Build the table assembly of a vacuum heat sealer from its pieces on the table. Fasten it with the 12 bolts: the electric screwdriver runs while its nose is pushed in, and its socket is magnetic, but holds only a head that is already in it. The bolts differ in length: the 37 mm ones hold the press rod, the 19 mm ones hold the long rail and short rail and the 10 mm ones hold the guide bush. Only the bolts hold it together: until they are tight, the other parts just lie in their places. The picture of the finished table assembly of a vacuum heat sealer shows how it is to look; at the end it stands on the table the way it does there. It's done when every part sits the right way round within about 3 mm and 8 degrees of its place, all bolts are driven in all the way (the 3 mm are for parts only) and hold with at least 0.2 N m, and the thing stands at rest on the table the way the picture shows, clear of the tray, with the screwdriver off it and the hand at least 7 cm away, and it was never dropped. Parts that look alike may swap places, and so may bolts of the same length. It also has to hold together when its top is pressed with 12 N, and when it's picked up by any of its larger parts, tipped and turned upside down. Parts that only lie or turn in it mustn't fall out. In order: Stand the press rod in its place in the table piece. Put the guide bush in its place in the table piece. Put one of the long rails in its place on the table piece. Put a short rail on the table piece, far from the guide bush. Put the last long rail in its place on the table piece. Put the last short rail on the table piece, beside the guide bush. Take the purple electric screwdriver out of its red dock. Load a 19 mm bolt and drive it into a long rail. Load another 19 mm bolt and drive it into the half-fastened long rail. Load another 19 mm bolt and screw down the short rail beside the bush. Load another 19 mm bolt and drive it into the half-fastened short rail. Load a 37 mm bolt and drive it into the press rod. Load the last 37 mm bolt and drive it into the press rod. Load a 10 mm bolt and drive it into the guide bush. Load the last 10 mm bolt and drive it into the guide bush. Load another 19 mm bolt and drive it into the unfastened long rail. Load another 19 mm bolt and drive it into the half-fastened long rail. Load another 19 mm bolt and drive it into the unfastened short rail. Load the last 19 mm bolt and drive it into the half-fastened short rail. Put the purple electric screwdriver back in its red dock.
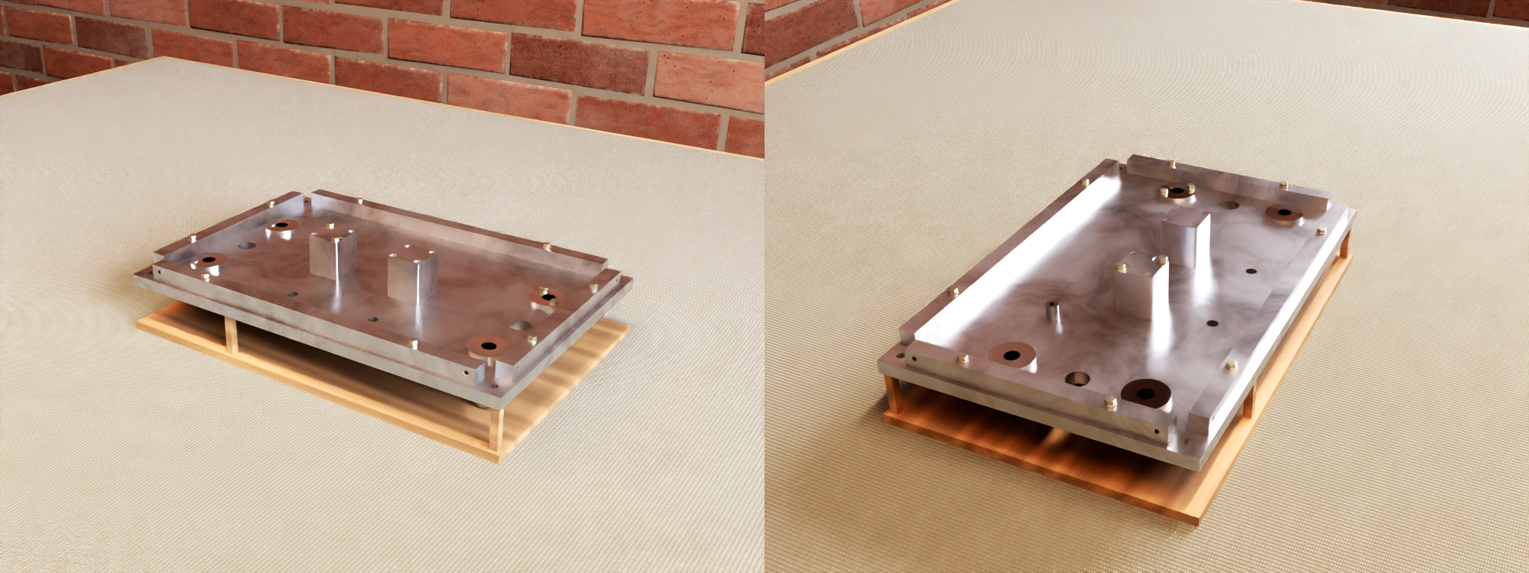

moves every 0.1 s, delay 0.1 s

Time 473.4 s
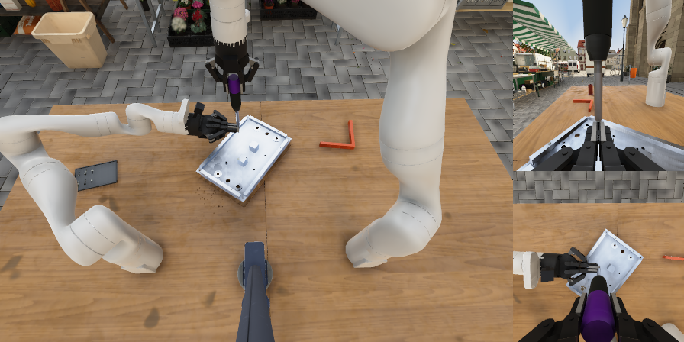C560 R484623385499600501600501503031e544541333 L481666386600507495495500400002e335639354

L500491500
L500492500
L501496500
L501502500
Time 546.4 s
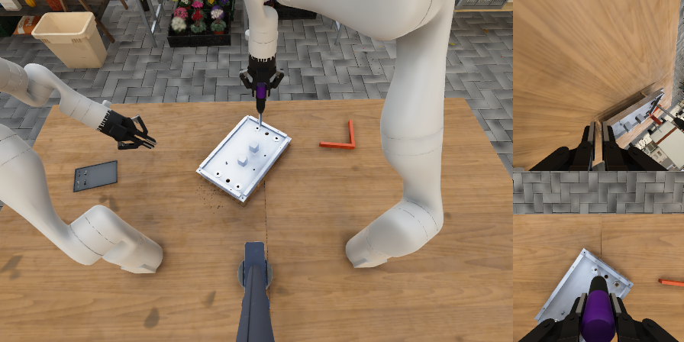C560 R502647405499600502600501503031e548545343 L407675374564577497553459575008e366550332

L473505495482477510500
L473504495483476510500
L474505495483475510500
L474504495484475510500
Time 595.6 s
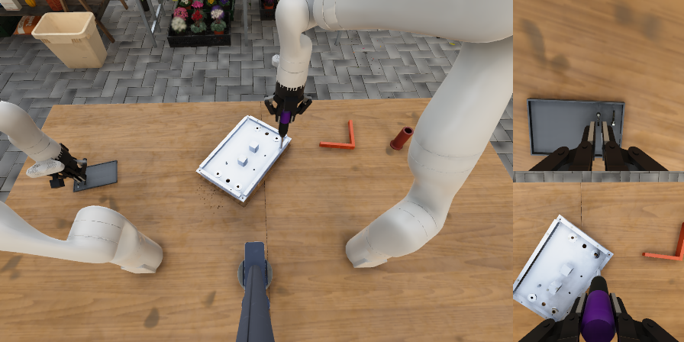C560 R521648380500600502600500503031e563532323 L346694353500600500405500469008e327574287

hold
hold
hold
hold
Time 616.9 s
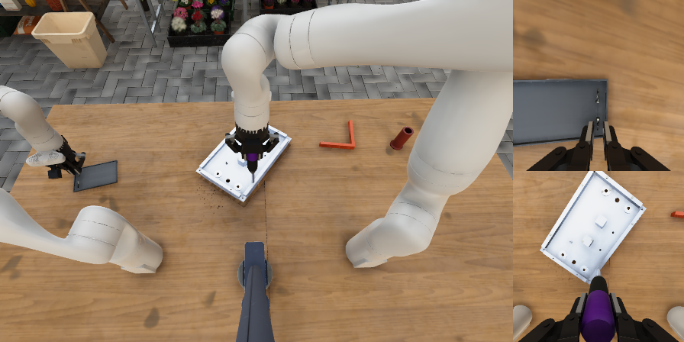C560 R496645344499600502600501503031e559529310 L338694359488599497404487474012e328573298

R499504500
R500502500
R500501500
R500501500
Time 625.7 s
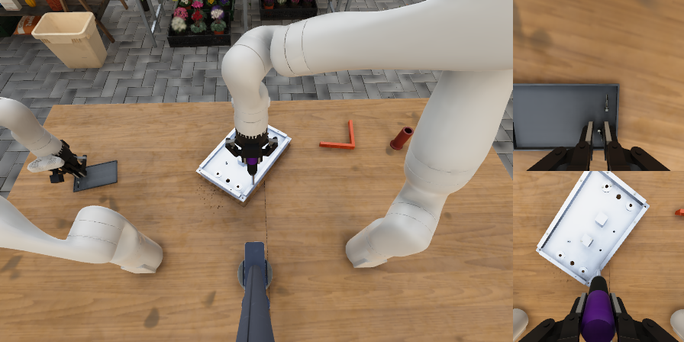C560 R496649344500600502600500503031e557530311 L341698359499600500404500473012e324579292

hold
L500500500500500500500
hold
L500500500500500500503
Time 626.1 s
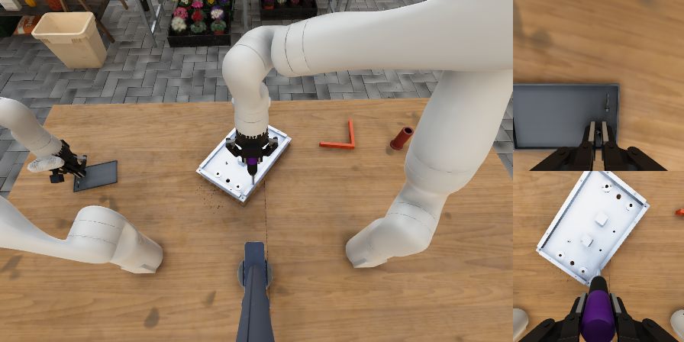C560 R496649344499600502600501503031e557530311 L341698359500600500404500473006e324579292

hold
hold
L500498500
L499496501
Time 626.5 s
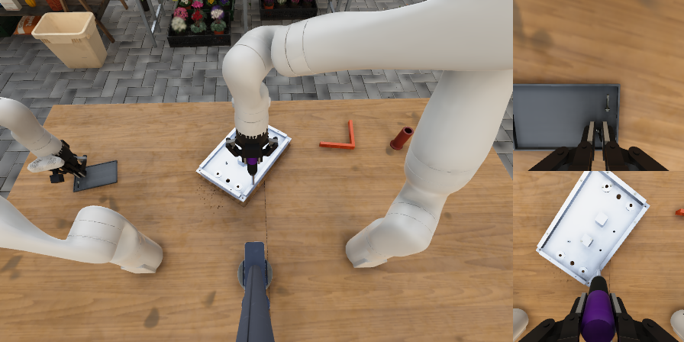C560 R496649344499600502600501503031e557530311 L341698359500600500404500473009e324579292

L498495504
L498496506
L498497508
L498498507
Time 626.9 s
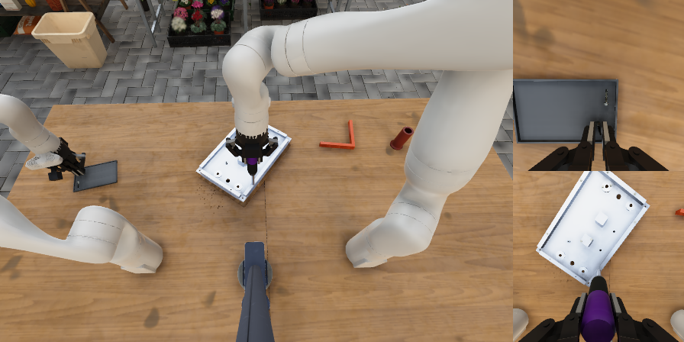C560 R496649344499600502600501503031e557530311 L340696361500600500404500473009e324579293

L499500505
hold
hold
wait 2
R500506500
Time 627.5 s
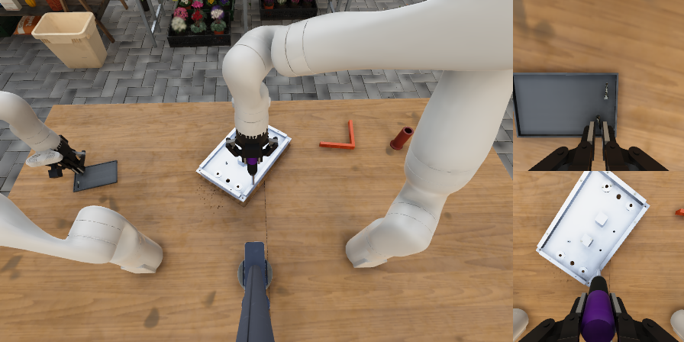C560 R496649344499600502600501503031e557530311 L340696362500600500404500473009e324579294

hold
hold
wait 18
L500500500500499500500
L500500500500497500500
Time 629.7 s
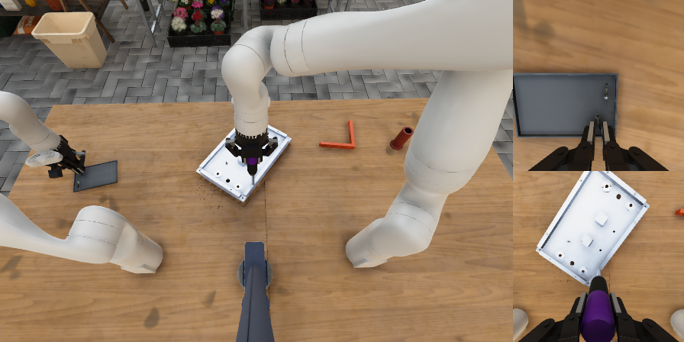C560 R496649344500600502600500503031e557530311 L340696362500600500404500473009e324579294

L500501500500494500500
R501505499 L500502500500493500500
L500504500500493500500
L499505501
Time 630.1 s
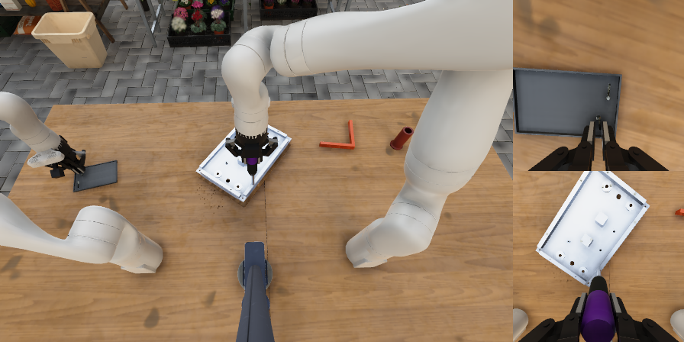C560 R496649344499600502600501503031e558530311 L340697362500600500406500465009e325578295

R500505500 L500506501
hold
hold
L500502500500500500495
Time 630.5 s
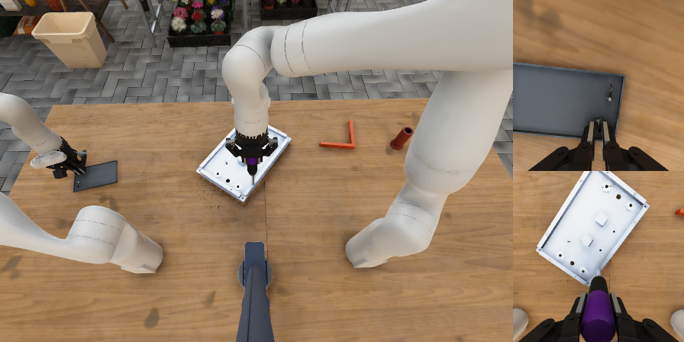C560 R496649344500600502600500503031e557530311 L340698362500600500407500463009e324579296

hold
hold
hold
hold
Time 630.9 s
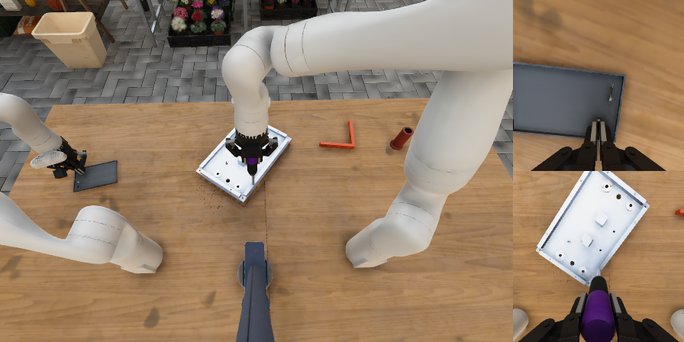C560 R496649344500600502600500503031e557530311 L340698362500600500407500463002e324579296

hold
hold
hold
hold
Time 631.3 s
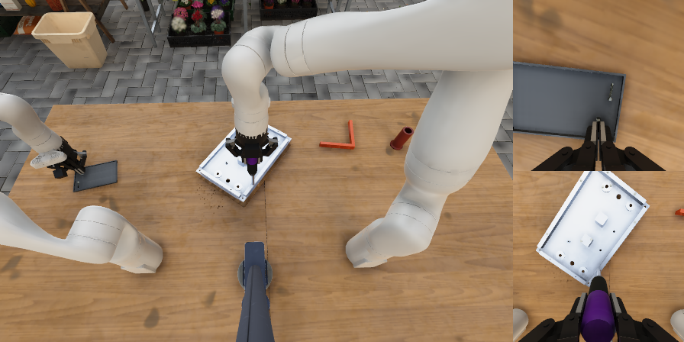C560 R496649344500600502600500503031e557530311 L340698362500600500407500462002e324579296

hold
hold
hold
hold
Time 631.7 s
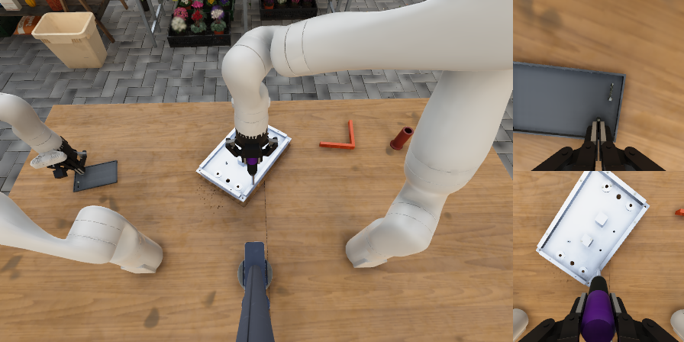C560 R496649344500600502600500503031e557530311 L340698362500600500407500462002e324579296

L500502499
R501506500
hold
hold
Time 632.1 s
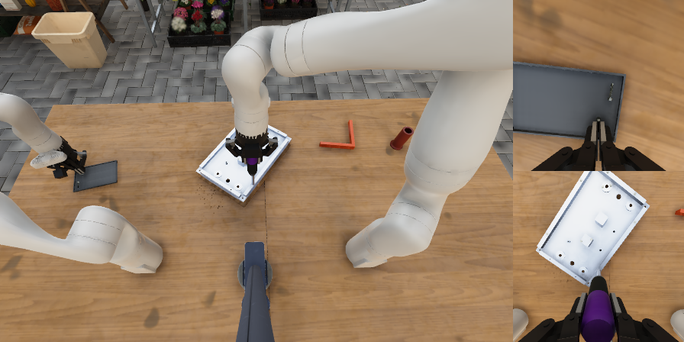C560 R496649344499600502600500503031e557530311 L340698362500600500407500462002e324579296

hold
hold
hold
hold
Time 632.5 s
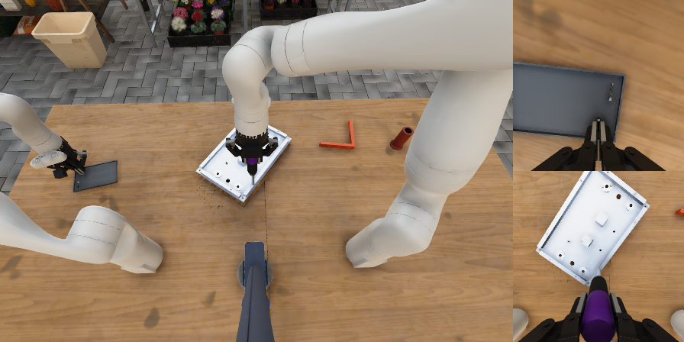C560 R496649344499600502600501503031e557530311 L340698362500600500407500462002e324579296

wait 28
R500505499 L500500499
R500503499 L501495499
R501499500 L503488499500499499500e502496495
R501492500 L507480501500498498500
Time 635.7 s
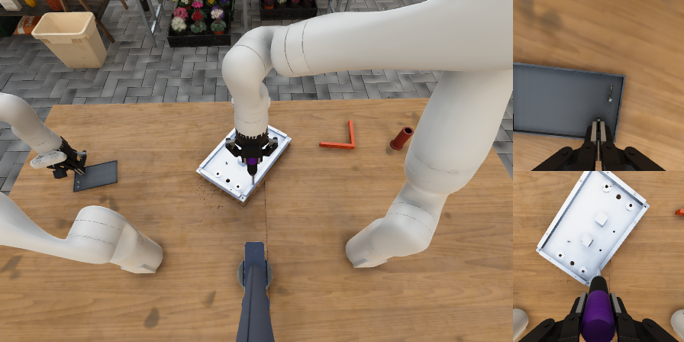C560 R496649344500600502600500503031e558530311 L340697362500600500407500462002e325578295

R500485503 L515478503499496495500
R499475507 L527479507499494491500
R496471516 L539484508498491487500
R493472525 L549488509497488485500
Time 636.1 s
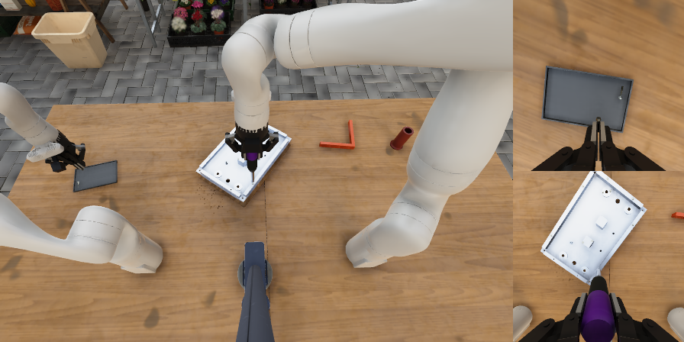C560 R496641346499600502600501503031e560529310 L348688364509600500411508456002e326575295

R489475535 L554491509496487483500e494512510
R487479543 L555491509496487482500
R485482549 L554491509495487482500
R483484550 L555491511494488482500
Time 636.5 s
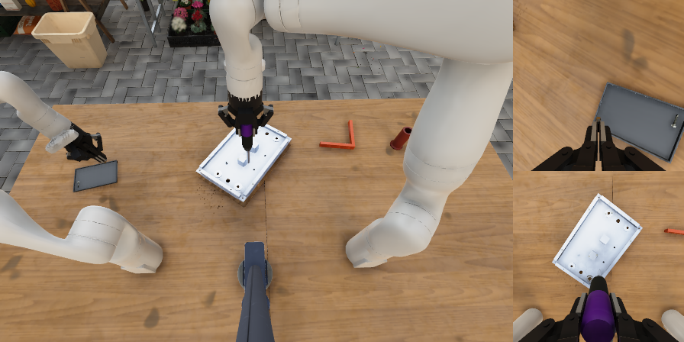C560 R491631361499600502600501503031e553533319 L370684368532595499425525439002e325580299

R484484547 L555492511493488481500
R487485543 L554493510492488481500
R490487535 L554493510491489482500
R493491525 L555493509491489482500
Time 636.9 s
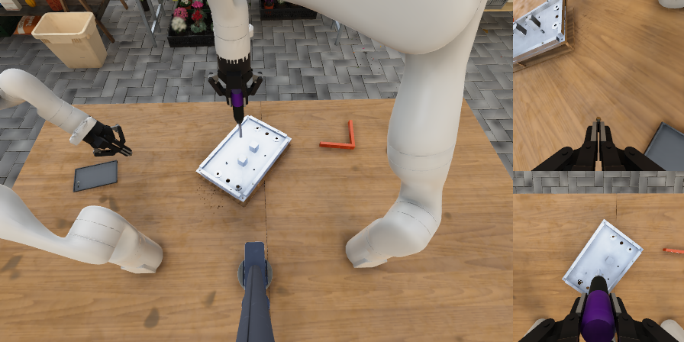C560 R485625380499600502600500503031e545539330 L393680372555583497444534424002e322587307

R495494514 L555493509490489482500
L555492509490490482500
R500499501 L554490510489491482500
L554490509489491482500
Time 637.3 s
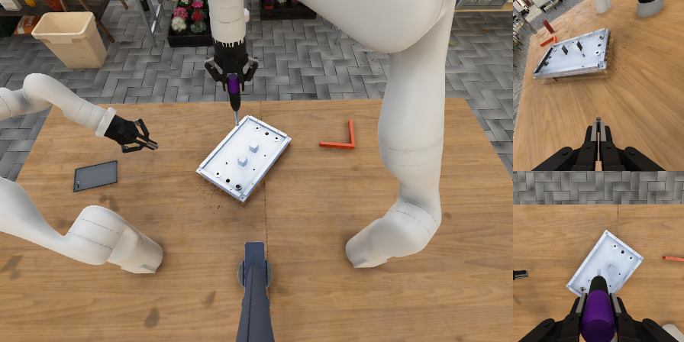C560 R483623386499600502600501503031e543541332 L416677376575567496465533413002e320598317

L554491510488492482500
L555491509488493482500
L555492510487493482500
L555493509487494483500
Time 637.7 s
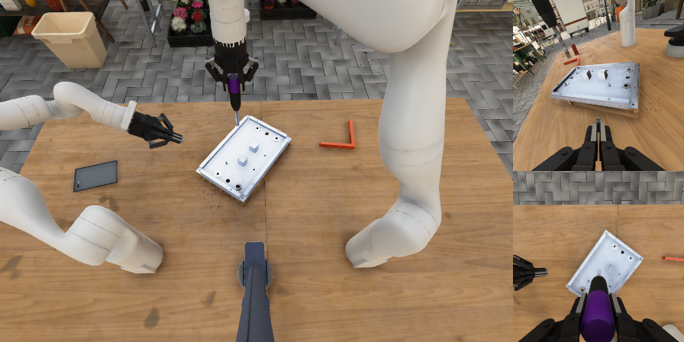C560 R484623386499600502600501503031e544541332 L439673380589545494482524405002e321613329

L553494508487495483500
L553493507487496483500
L551493507488496485500
L549494507490497488500
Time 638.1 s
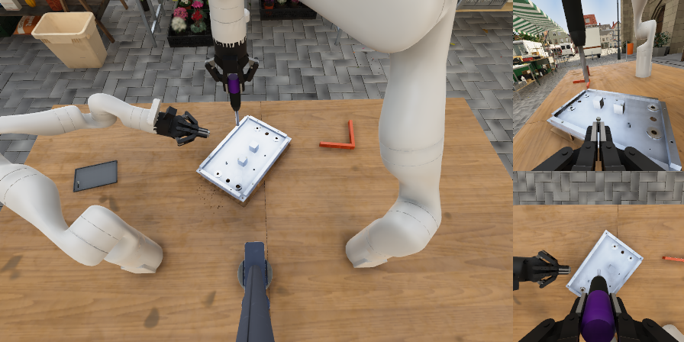C560 R484623386499600502600501503031e544541332 L461670384597522494492508401002e326633342

L543496505494498492500
L535498503497499496500
L525500501499499498500
L517501499
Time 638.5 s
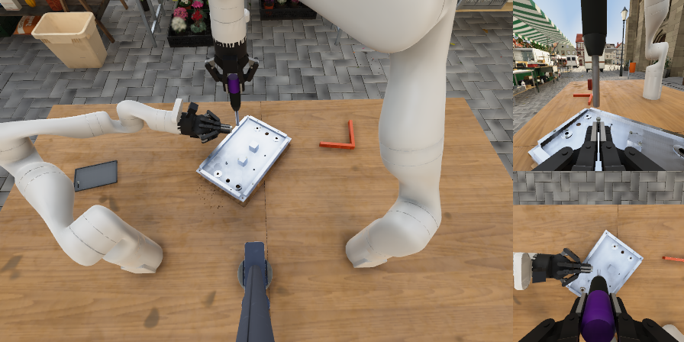C560 R484623386499600502600501503031e544541332 L478668386599512494494500400002e333642351

L509501499
L504500500500500500500
hold
hold
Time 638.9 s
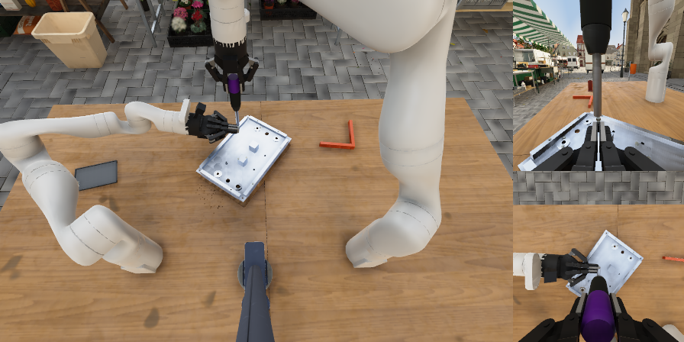C560 R484623386499600502600501503031e544541332 L481668386599511494494500400002e335643353

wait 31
L499498500
L498496501
L498494501
L499495501
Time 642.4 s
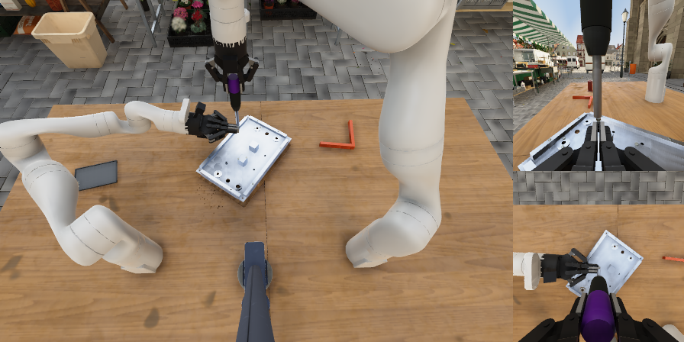C560 R484623386499600502600501503031e544541332 L481667386599511494494500400002e334642353

L499495501
L500493500
L500492500
L501491500
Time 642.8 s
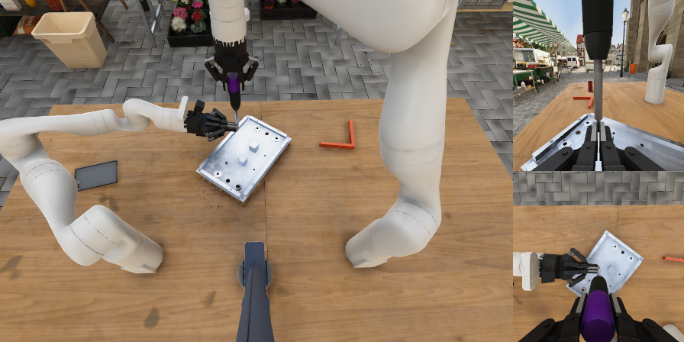C560 R484622386499600502600501503031e544541332 L480665386599511494494500400002e334640353

R500504499 L501496500
L501502499
L500504499
hold
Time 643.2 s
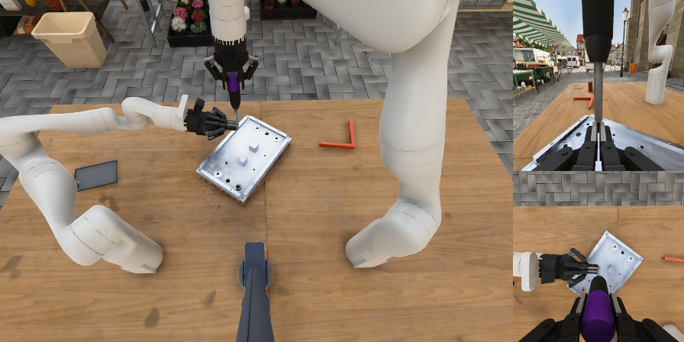C560 R483622385499600502600501503031e544541332 L481665386599511494494500400002e334640353

hold
hold
hold
hold
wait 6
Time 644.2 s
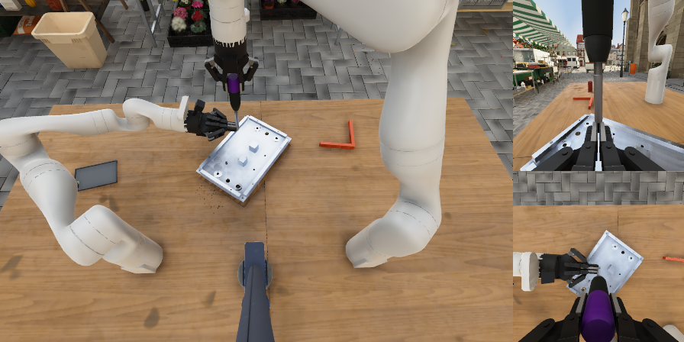C560 R483623386499600502600501503031e544541332 L481666386599511494494500400002e334641353

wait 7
L500500500500500500509
hold
hold
hold
hold
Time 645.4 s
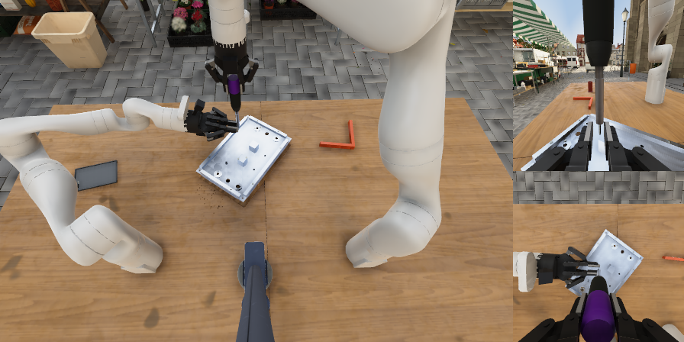C560 R484623385499600502600501503031e543541332 L481666386599511494494500400015e334641353

L498500500
L493500500
L485500501
L475500501498500501500
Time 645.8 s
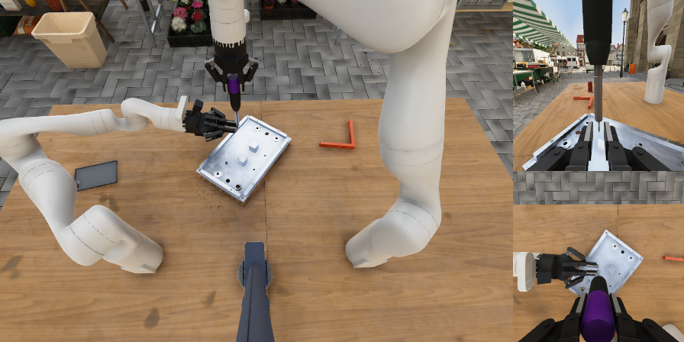C560 R484623385499600502600501503031e543541332 L478666386599511495494500400015e332640351

R500499499 L465500499496500504500
R500500494 L457502496492498508503
R499503485 L453504491487498512503
R497506474 L451507487484497515497
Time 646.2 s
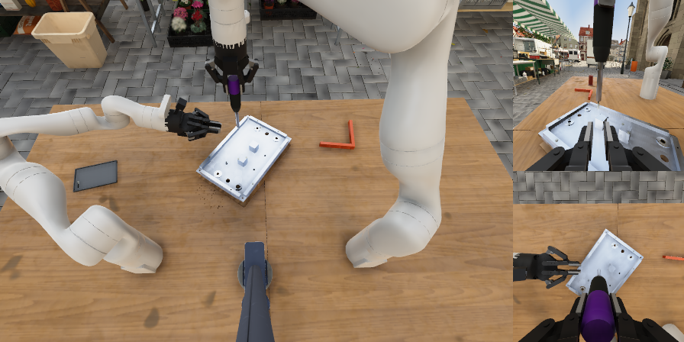C560 R483624383499600502600501503031e544540331 L460666384598521495497488401018e325626340

R496508463 L451508486482495518500
R496510457 L451509485481494520500
R495512453 L451510486481493520500
R495513452 L450511487481491520500
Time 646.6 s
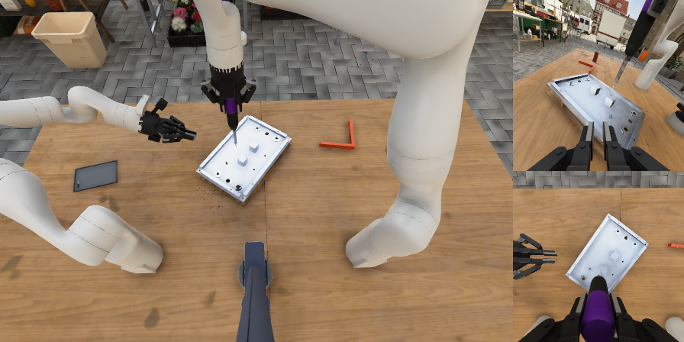C560 R482629366499600502600501503031e547535321 L439670378589545495513463408012e325596328

R494512450 L450510486482490520500
R494511452 L450509486483488520500
R494512456 L450509485484487520500
R495513466 L450508486485487520500
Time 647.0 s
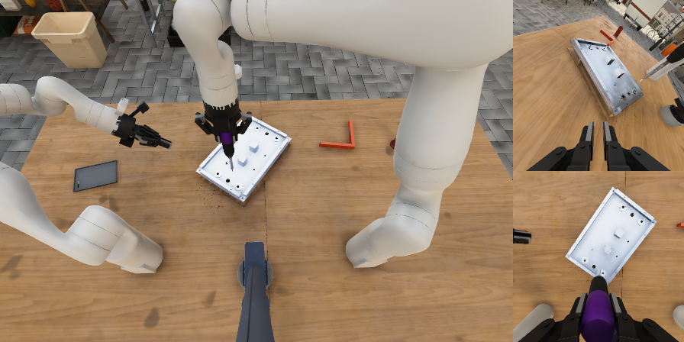C560 R479634346499600502600501503031e549533314 L418674372575566496541449424012e334572319

R496515476 L450507486485486520500
R498515486 L449507487486484520500
R499513493 L450508485488483521500
R500508498 L450509485489483521500
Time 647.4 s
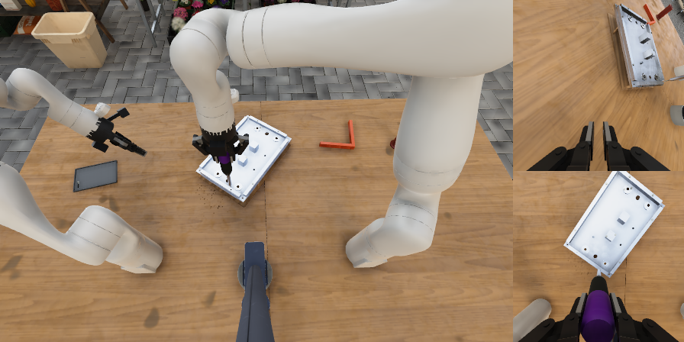C560 R478641338499600502600501503031e548533312 L397677366554584496570452448012e348555314

R499504500 L450509486490483520500
R500502500 L449509487492481520500
L449509486493481520500
L449508486494480520500
